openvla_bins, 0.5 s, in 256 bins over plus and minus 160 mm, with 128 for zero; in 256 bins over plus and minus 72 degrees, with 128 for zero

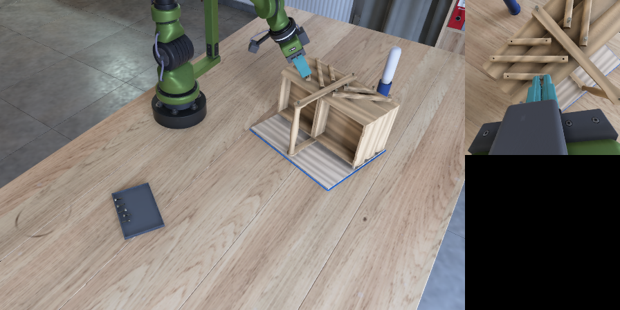R 195 -231 1073, 50 58 65, 11 69 -71, 6. Camera 1533, 1 -72 -69

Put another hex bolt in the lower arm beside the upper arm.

128 130 130 128 126 126 0
